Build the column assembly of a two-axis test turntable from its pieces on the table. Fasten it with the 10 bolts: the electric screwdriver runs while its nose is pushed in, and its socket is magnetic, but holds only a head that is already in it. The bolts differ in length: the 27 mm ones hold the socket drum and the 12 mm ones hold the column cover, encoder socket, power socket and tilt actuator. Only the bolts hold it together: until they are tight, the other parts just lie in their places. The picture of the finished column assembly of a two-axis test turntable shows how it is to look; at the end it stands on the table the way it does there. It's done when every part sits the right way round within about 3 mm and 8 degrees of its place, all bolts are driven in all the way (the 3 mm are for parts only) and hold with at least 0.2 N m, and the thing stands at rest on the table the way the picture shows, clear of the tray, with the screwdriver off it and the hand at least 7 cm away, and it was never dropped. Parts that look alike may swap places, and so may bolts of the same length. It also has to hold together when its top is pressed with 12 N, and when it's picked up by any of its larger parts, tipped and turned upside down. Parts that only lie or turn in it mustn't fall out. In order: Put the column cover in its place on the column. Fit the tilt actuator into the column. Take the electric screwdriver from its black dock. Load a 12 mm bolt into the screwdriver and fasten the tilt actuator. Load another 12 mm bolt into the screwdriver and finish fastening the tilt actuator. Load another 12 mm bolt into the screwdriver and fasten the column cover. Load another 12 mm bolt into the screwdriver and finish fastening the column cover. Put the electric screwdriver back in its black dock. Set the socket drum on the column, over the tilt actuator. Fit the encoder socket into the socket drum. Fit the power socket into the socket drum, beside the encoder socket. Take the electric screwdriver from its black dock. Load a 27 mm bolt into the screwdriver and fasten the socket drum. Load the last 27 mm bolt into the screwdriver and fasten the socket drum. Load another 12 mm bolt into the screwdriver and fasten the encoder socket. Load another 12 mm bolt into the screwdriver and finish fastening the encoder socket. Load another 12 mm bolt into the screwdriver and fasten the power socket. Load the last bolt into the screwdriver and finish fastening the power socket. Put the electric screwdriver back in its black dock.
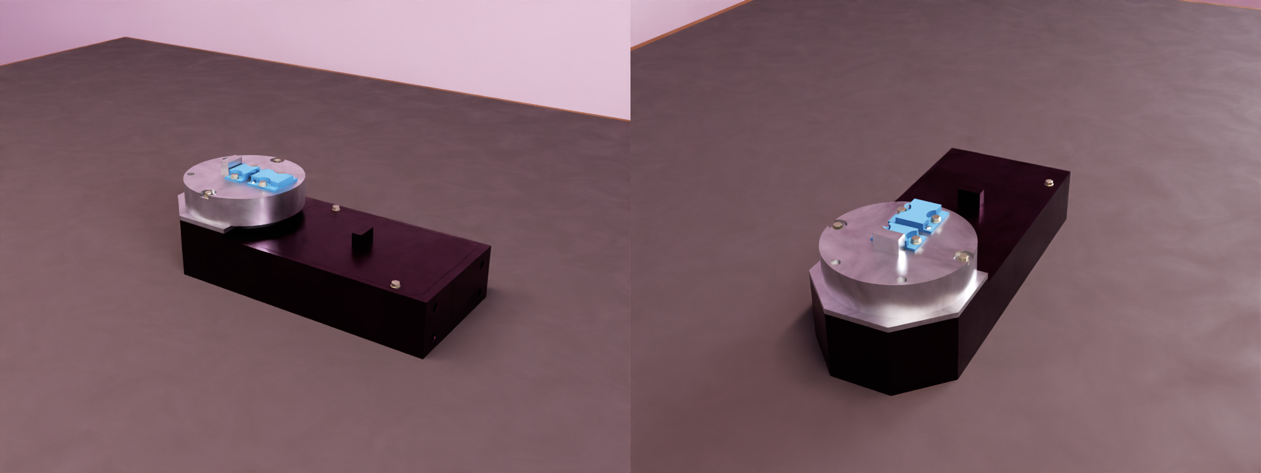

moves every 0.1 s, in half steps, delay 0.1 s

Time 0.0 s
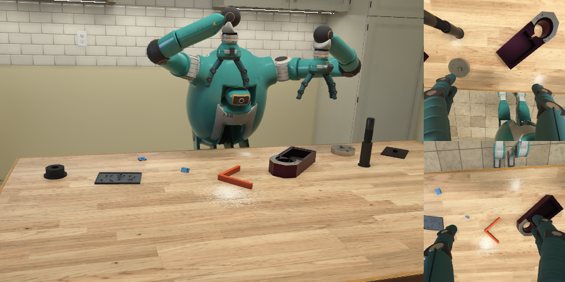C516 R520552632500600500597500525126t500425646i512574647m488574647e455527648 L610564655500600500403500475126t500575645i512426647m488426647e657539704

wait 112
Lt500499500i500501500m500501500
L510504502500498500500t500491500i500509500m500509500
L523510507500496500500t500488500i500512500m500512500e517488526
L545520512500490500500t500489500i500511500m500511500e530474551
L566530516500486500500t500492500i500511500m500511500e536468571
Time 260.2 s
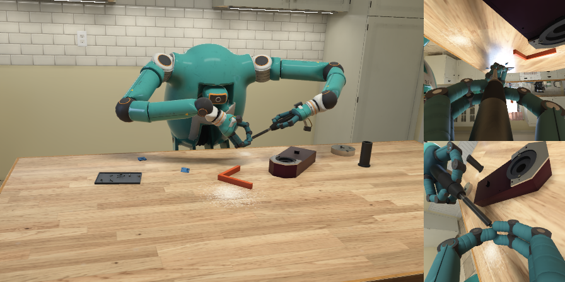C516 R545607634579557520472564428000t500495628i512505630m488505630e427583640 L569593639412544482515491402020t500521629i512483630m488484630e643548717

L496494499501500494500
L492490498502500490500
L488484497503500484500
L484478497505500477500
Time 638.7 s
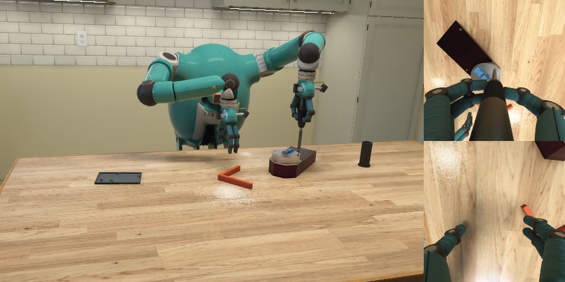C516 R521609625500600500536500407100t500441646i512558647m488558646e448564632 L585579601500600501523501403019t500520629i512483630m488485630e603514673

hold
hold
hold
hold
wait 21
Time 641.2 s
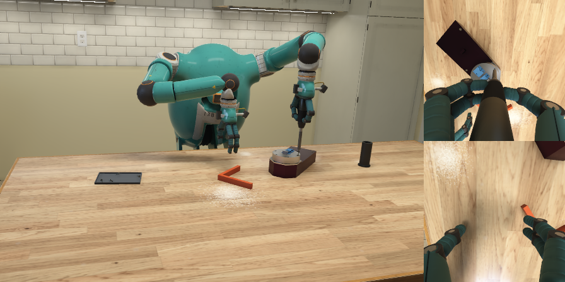C516 R521610625500600500536500407100t500441646i512558647m488558646e448564632 L585579601500600501523501403019t500520629i512483630m488485630e603515673

hold
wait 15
L500508500
L498516502
L500518502
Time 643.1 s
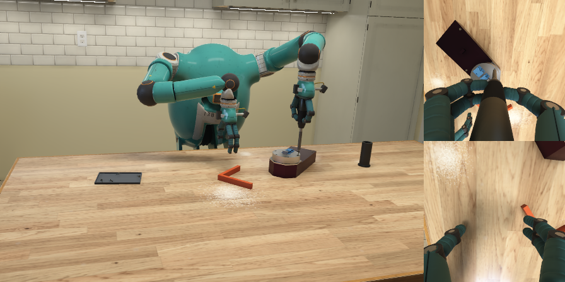C516 R521610625500600500536500407100t500441646i512558647m488558646e448564632 L585580601500600501523501403019t500520629i512483630m488485630e603515672

L500516500
L500514500
L500512500
L500510500
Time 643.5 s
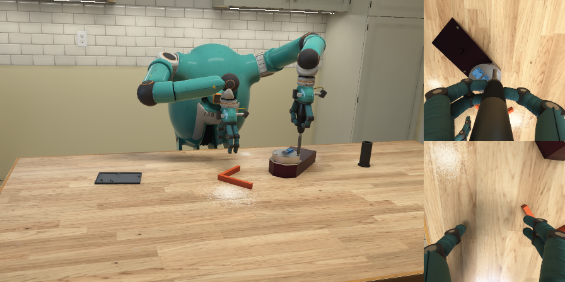C516 R521610625500600500536500407100t500441646i512558647m488558646e448564632 L585584601500600501523501403019t500520629i512483630m488485630e604516672

L500512500
Lt500487494
hold
hold
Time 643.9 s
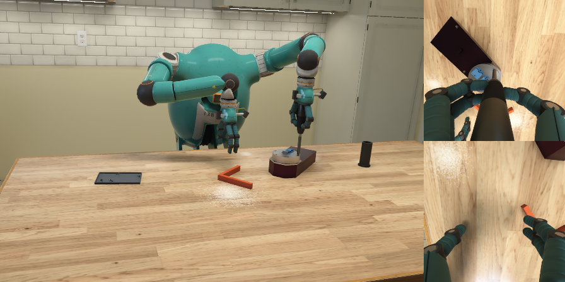C516 R521610625500600500536500407100t500441646i512558647m488558646e448564632 L585585601499600501523501403019t500520629i512483630m488485630e604517672

hold
Le515524499
L502510500
L502512500
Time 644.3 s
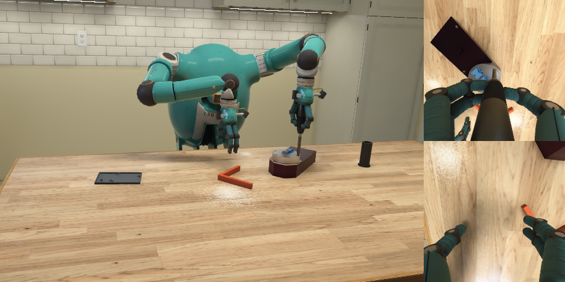C516 R521610625500600500536500407100t500441646i512558647m488558646e448564632 L585584601499600501523501403019t500520629i512483630m488485630e605518672

L500510502
L500512502
L502512500
Rt500504500i500497500m500497500
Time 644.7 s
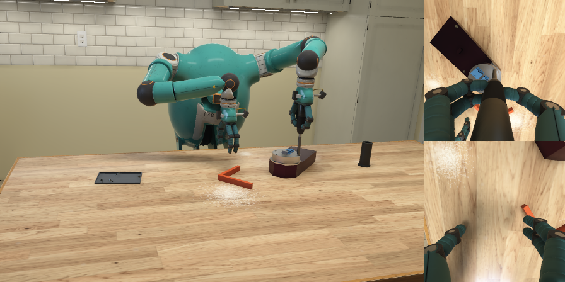C516 R521609625500600500536500407100t500441646i512558647m488558646e448564632 L585585601500600501523501403019t500520629i512483629m488485630e606520672

R489502494t500513500i500489500m500489500 L500512500
R474504488502498500500t500513500i500488500m500488500
R451506479502496500500t500509500i500488498m500488498 L500512500
R431506471500494500500t500504500i500488491m500488491 Li500513494
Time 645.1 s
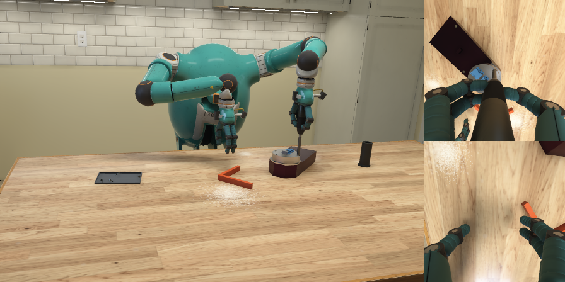C516 R519610624500600500537501407081t500451646i512549647m488550646e446565632 L585585601499600501523501403019t500520629i512483629m488485630e606520672

R416508464502494500500t500503499i500487486m500487487 L502514500
R412508461502494500500t500504495i500488487m500488487
R410508462502494502500t500507491i500489492m500489492
R410508462502494502500t500509488i500490497m500490497e431482526
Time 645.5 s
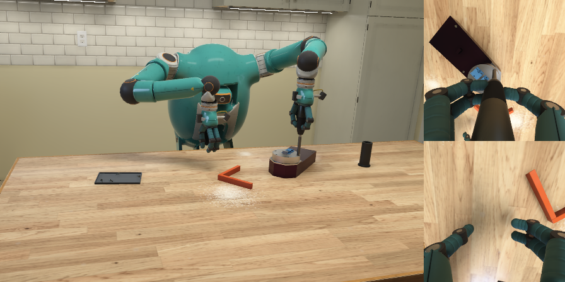C516 R501612617500600501541501409059t500456644i512533634m488533634e430564635 L585585601499600501523501403019t500520629i512483629m488485629e606520672

R410510462502494500500t500511488i500490499m500491499
R410510462502494500500t500509492i500487499m500487499
R410510462502494502500t500507496m500489499 L500514502
R410508460502496502500t500506499i500495500m500495500
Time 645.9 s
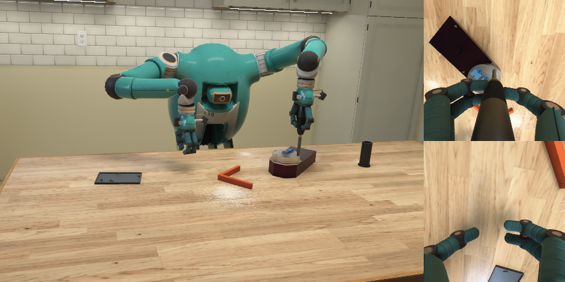C516 R481614609499600503545503411035t500469630i512521631m488521631e416560641 L585586601499600501523501403019t500520629i512483629m488485629e606520672

R410510462502494500500t500505500i500497500m500496500 L502514500
R408510462502494500500t500508500m500498500
R408510460502494502500t500509500i500500501m500499500
R408510460502494502500t500504499i500497499m500497499
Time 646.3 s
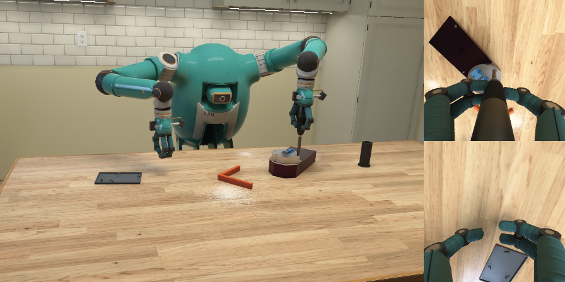C516 R461615600498600504549504413021t500476629i512514630m488514631e406557647 L585586601499600501523501403019t500520629i512483629m488485629e606520672

R410510462502494502500t500507497i500493497m500493497e478484516
R410512462502494502500t500511493i500489494m500489494
R414510463500494500500t500510495m500492496
R419512468500494500500t500500503i500505503m500505503
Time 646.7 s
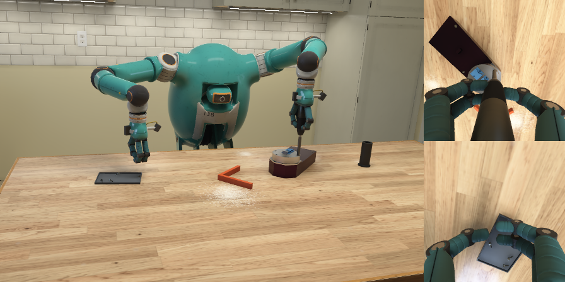C516 R440618592497600506553506416006t500486626i512509628m488508628e401555651 L585586601499600501523501403019t500520629i512483629m488485629e606520672

R434516474
R457522483502498502500i500508504 L500514500
R477528491
R493530496
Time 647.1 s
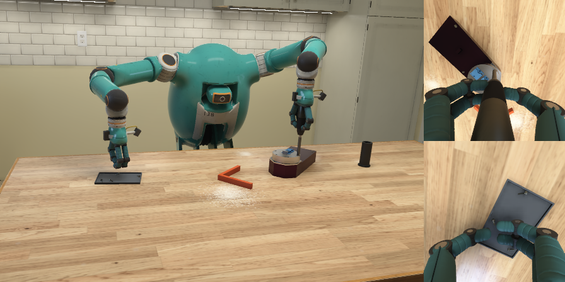C516 R426621586497600506556507417008t500486629i512512630m488512630e400556652 L585586601500600501523501403019t500520629i512483629m488485629e606520672

R500524498m500501500
R500516498 Li500512495
R500508500
hold
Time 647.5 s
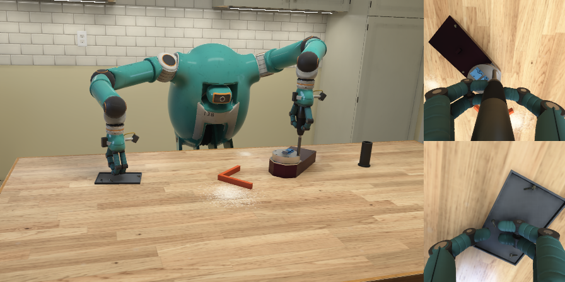C516 R424626586496600506556507417011t500486629i512514631m488513631e401558652 L585586601500600501524501403019t500520629i512483629m488485629e606520672

L502514500
hold
R502502498
Lt500487493
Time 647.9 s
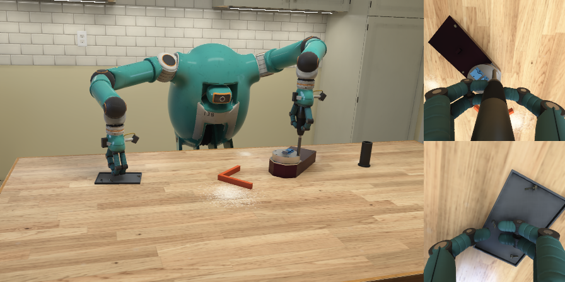C516 R424627586496600506556507417011t500485629i512514631m488513631e401558652 L585586601500600501523501403019t500520629i512483629m488485629e606520672

L500514502
hold
hold
hold
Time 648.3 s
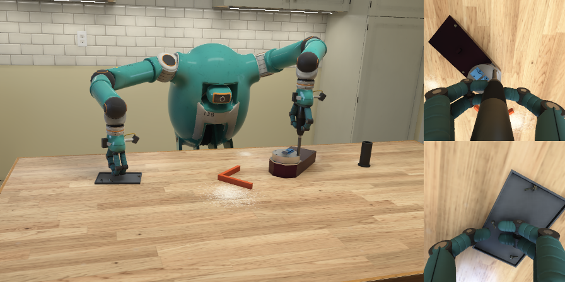C516 R425627586496600506556507417011t500485629i512514631m488513631e401558652 L585586601500600501523501403019t500520628i512483629m488485629e606520672

hold
L502514500
hold
hold
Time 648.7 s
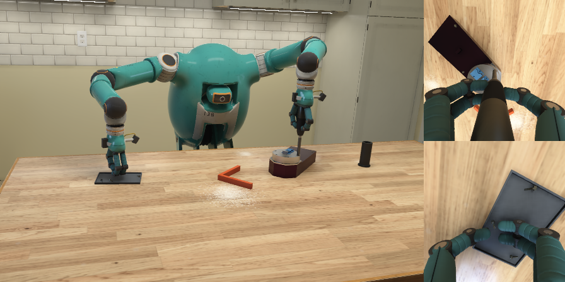C516 R425627586496600506556507417011t500485629i512514631m488513631e401558652 L585586601500600501523501403019t500520628i512483629m488485629e606520672

hold
hold
L500514500
hold
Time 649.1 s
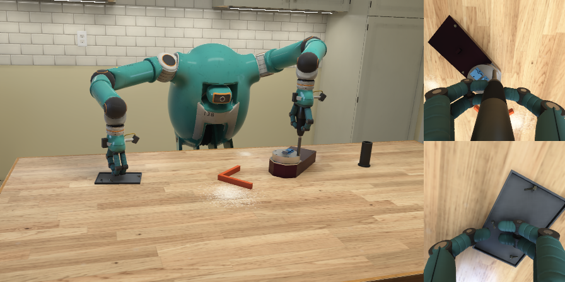C516 R425627586496600506556507417011t500485629i512514631m488513631e401558652 L585587601499600501523501403019t500520628i512483629m488485629e606520672

hold
L502514500
hold
hold
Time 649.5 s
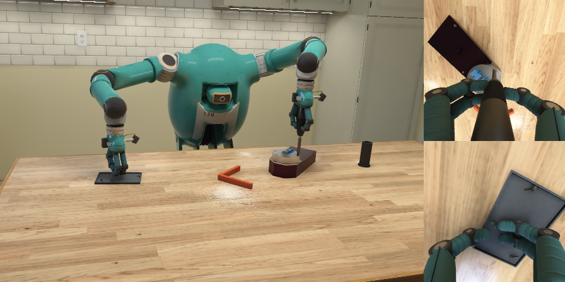C516 R425627586496600506556507417011t500485629i512514631m488513631e401558652 L585587601500600501523501403019t500520628i512483629m488485629e606520672

hold
hold
L500514500
hold
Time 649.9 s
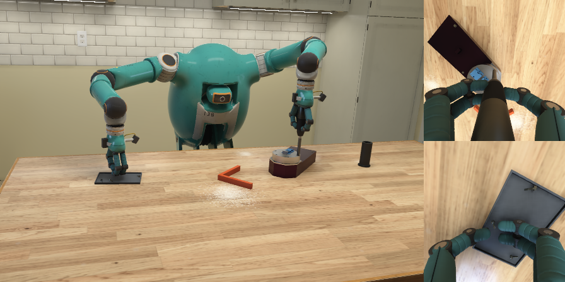C516 R425627586496600506556507417011t500485629i512514631m488513631e401558652 L585587601499600501523501403019t500520628i512483629m488485629e606520672

Lm500508497
L502514500
hold
hold
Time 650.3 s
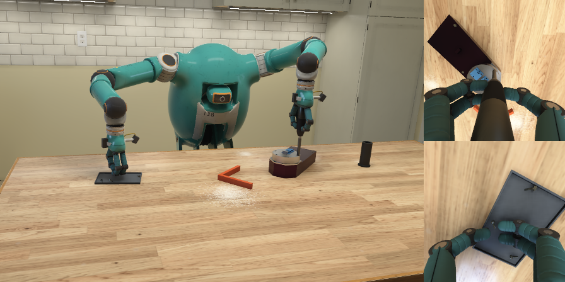C516 R425627586496600506556507417011t500485629i512514631m488513631e401558652 L585587601500600501524501403019t500520628i512483629m488485629e606520672

hold
hold
Li500512496
hold
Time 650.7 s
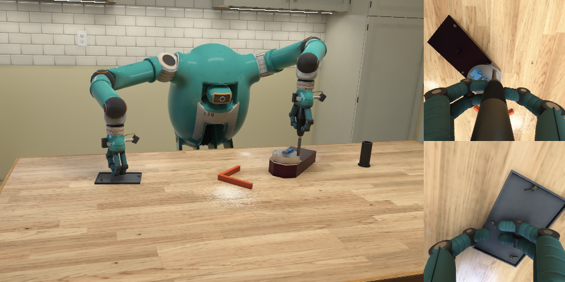C516 R425627586496600506556507417011t500485629i512514631m488513631e401558652 L585587601500600501524501403019t500520628i512483629m488485629e606520672

R500502498
R500506500498506500500
R500512500498510500500
R500512500500508500500
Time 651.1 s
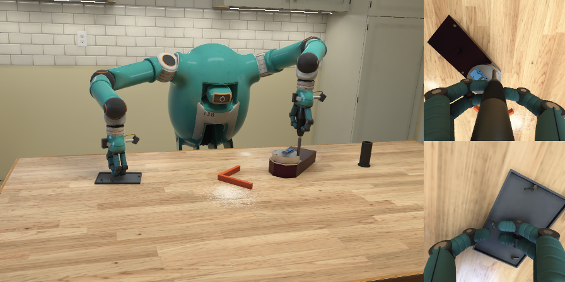C516 R425628586496600505553506416011t500485629i512514631m488513631e401558652 L585587601500600501523501403019t500520628i512483629m488485629e606520672

R500508500
R500506500
hold
Rt500499501 L500516500
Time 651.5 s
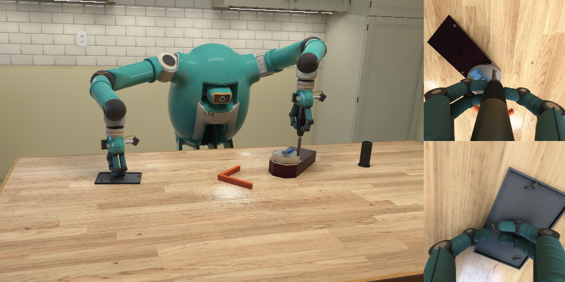C516 R425629586497600506551506414010t500486628i512514631m488513631e401559652 L585587601500600501523501403019t500520628i512483629m488485629e606520672

Rt500499502
Rt500502501i500497500m500497500
Rt500501500i500499499m500498499
Rt500503499i500497499m500497499
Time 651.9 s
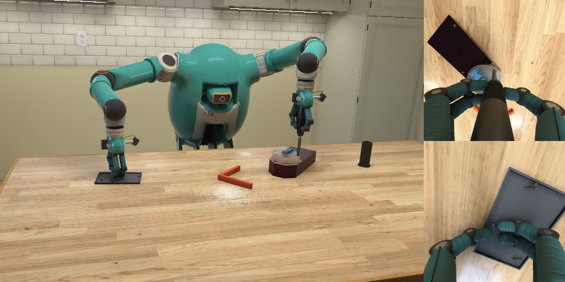C516 R425628586497600506551507414008t500487629i512512630m488512631e401559652 L585587601500600501523501403019t500520628i512483629m488485629e606520672

Rt500504498i500496498m500496498
hold
Rt500503499
Ri500498500m500498500 L502514500
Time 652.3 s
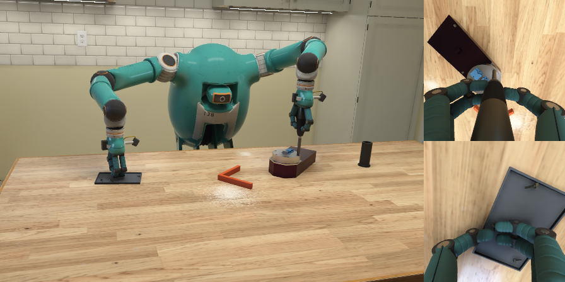C516 R425629586497600506551507414001t500491627i512509629m488509629e401559652 L585587601500600501523501403019t500520628i512483629m488485629e606520672

Rt500498503i500502502m500502502
Rt500501503i500498502m500498502
Rt500502502i500497501m500497501
Rt500504501i500496501m500496501
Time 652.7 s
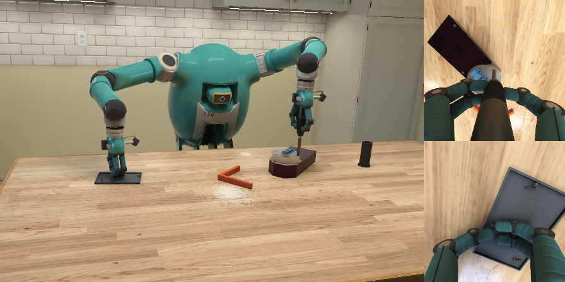C516 R425629586497600506551506414000t500491629i512508630m488508630e401559652 L585587601500600501523501403019t500520628i512483629m488485629e606520672

Rt500501500i500499500m500499500
Rt500502499i500498499m500498499
Rt500504497i500497498m500497498
Ri500496498m500496498
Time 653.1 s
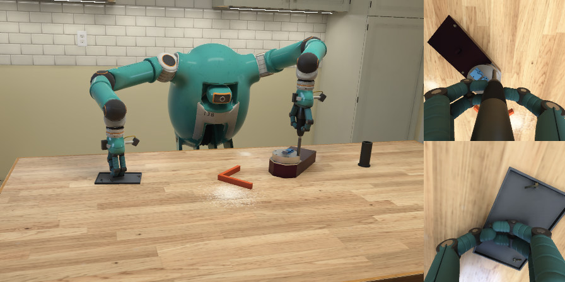C516 R425629586497600506551507414000t500494629i512505630m488505630e401559652 L585587601500600501523501403019t500520628i512483629m488485629e606520672

Rt500503498i500498499m500498499
Rt500501500i500499500m500499500
hold
R500500498
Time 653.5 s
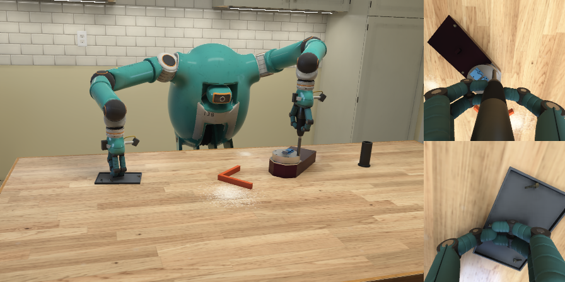C516 R425629586497600506551507414000t500495628i512504630m488504630e401559652 L585587601500600501523501403019t500520628i512483629m488485629e606520672

R500498498
R502496498
R502494498
R500492500
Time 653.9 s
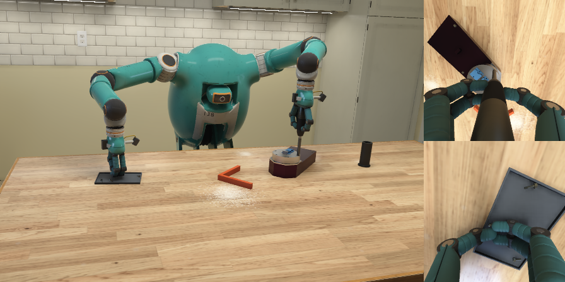C516 R425628586497600506551507414000t500495629i512505630m488504630e401559652 L585587601500600501523501403019t500520628i512483629m488485629e606520672

R500490500
R500490498 Lm500508498
R500492498
Lt500486493
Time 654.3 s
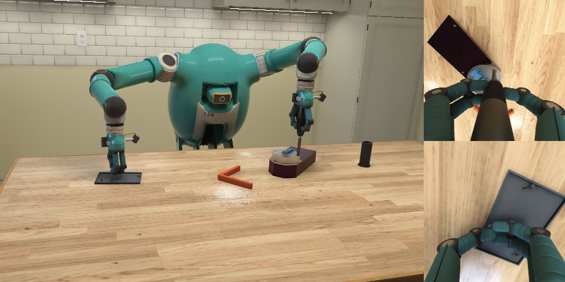C516 R425626586497600506551507414000t500495629i512505630m488504630e400558652 L585587601500600501523501403019t500520628i512483629m488485629e606520672

hold
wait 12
R500494498 L500510500
R500486498 L500506500
R510474500500502498500 L500496500
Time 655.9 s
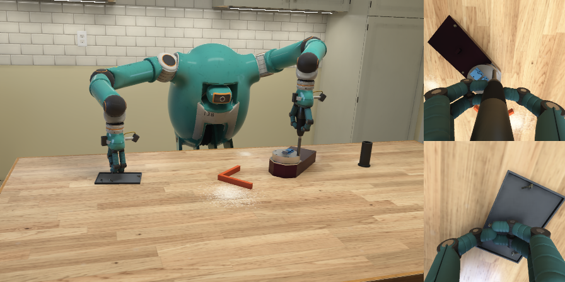C516 R425625586497600506551507414000t500495629i512505630m488504630e400558652 L585587601500600501523501403019t500520628i512483629m488485629e606520672

R523464505501508494500 L500484502
R545466508503516488500 L500470502
R569474513506524483500e508494493 L496450501500500502500t500486492m500509496
R585484516509528479500 L491452506497500512500
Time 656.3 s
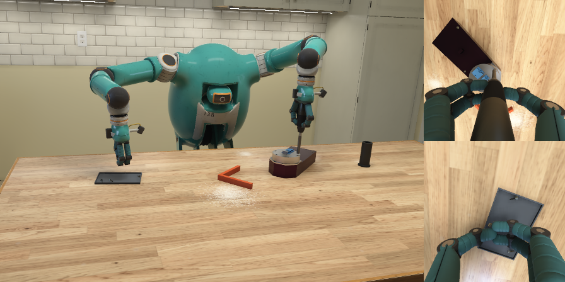C516 R432618587504600507544505410000t500495629i512505630m488504630e400556652 L585582601499600501523501403019t500520629i512483630m488485630e606519672

R591490515509532477500 L486464509495500523500
R594494518511532476500 L479482514492500537500
R592492518513532476500 L467498520489500551500
R594490518513532476500 L460508522487500559500
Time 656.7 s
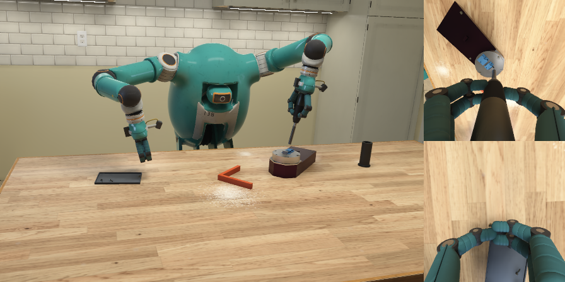C516 R453615591523597511522506403000t500495629i512505630m488504630e403558650 L580575604478597496523502403019t500520629i512483630m488485630e612517676

R594490518515532477500e514514491 L458508524485500562500
R595490516517530477500 L458510524484498564500
R595490516517530477500 L460510522485498562500
R596492519519530478500 L460516522487500559500
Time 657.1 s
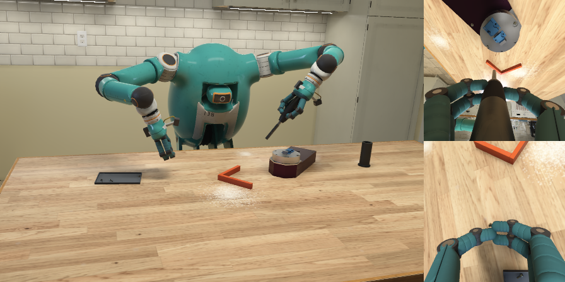C516 R475613595542590515500516401000t500495629i512504630m488504630e406561648 L570577608437576486523501403019t500520629i512483630m488485630e628527686

R594492518521528478500 L463524521488500555500
R593492516523528478500 L467534511489500541500
R595490516523528478500 L471542504493500525500
R595490516525526479500e529524488 L473536500497500512500i500513494
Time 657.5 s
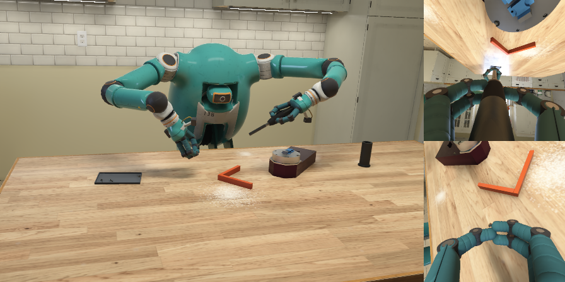C516 R496610599559578518483534408000t500495629i512504630m488504630e412568645 L561582611415549481522501403019t500520629i512483631m488485630e635542693

R593492516527524479500 L478526497e494512491
R591492515525522481500 L486512497
R585492514525520481500
R567492512522516484500
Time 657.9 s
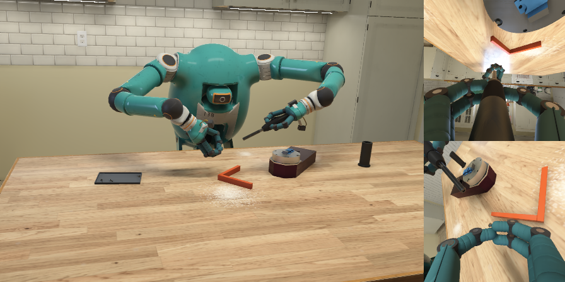C516 R518608603574565520474554420000t500495629i512504630m488504630e419574643 L557587611413546480522501403019t500520629i512483631m488485630e634546691

R545496510515512489500
R525498505508506493500
hold
hold
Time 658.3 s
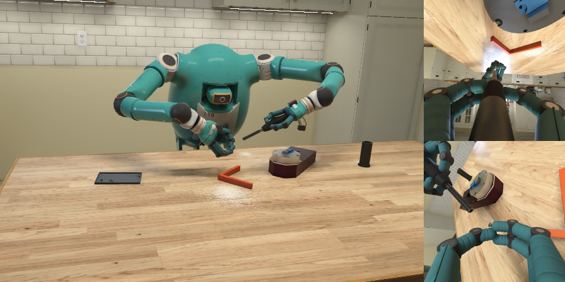C516 R527607604579557521473564428000t500495629i512504630m488504630e424578642 L557587611413546481522501403019t500520629i512483631m488485630e634546691

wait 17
Li500513493
Lt500487492
hold
hold
hold
hold
hold
hold
hold
hold
hold
hold
hold
Lm500508497
hold
hold
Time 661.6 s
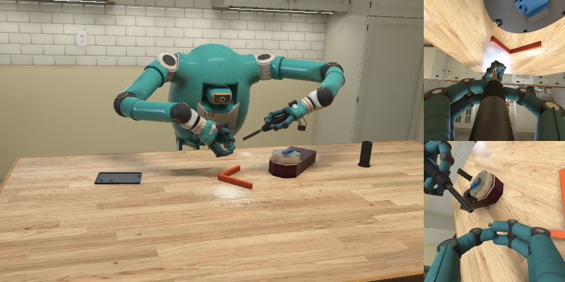C516 R526607604579557521473564428000t500495629i512504630m488504630e425578642 L557587611413546481522501403019t500520629i512483630m488485630e634546691

hold
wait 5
L498500500496502499500
L496502499490504498500
L492506498484506497500
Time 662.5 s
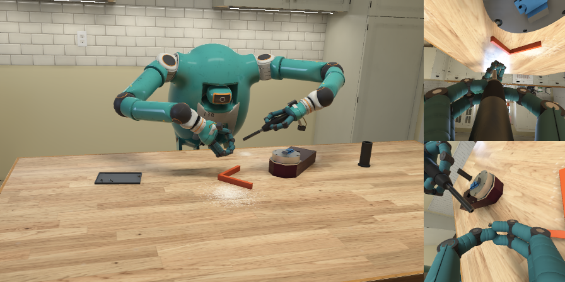C516 R526607604579557521473564428000t500495629i512504630m488504630e425578642 L557587611413546481522500402019t500520629i512483630m488485630e634546691

L490508498477510493500m500509496
L488510497471512492500
L486510497471514492500
L486510497473512492500
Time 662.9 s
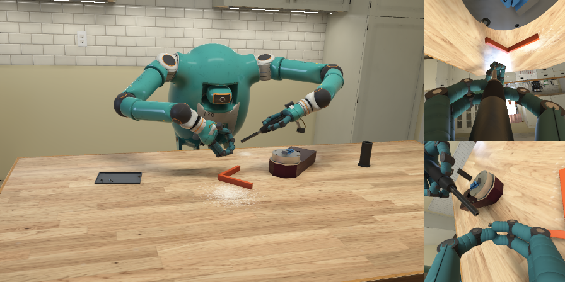C516 R526607604579557521473564428000t500495629i512504630m488504630e425578642 L555589611414547479514483403019t500520629i512483630m488485630e634549691

L487510495479510493500
L488508497487506495500
L490504498
L492502498498500500500
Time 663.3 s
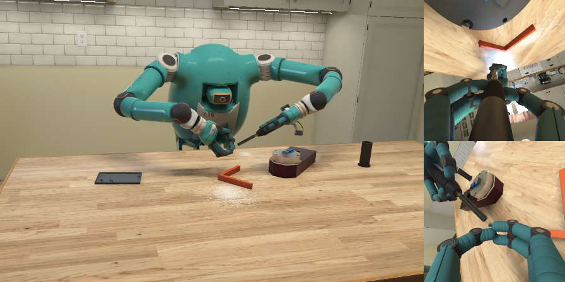C516 R526607604579557521473564428000t500495629i512504630m488504630e425578642 L552591610415547478506467406019t500520629i512483630m488485630e633551689

L494502499
L496500499t500487493i500514493
L496502499
hold
